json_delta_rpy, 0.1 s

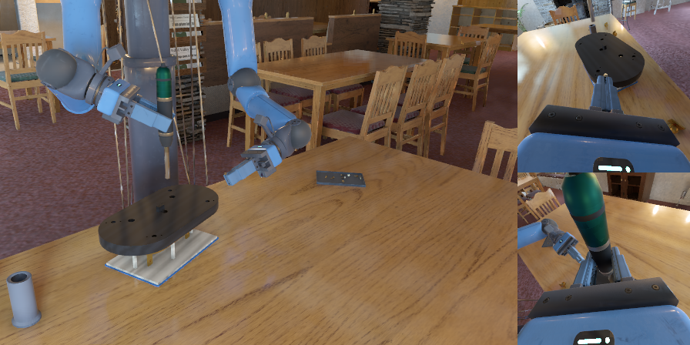R 587 -139 306, 39 82 -43, 90 -43 0, 30. L 533 28 133, 23 -92 -32, -94 -13 -31, 2. Base. Camera 1478 -372 573, -83 41 -38, 43 90 3

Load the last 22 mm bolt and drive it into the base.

{"right": {"grip": 0.00}, "left": {"position": {"x": 6.8, "y": -22.0, "z": 2.9}, "rotation": {"roll": -3.2, "pitch": 2.2, "yaw": 0.7}, "grip": 0.00}}
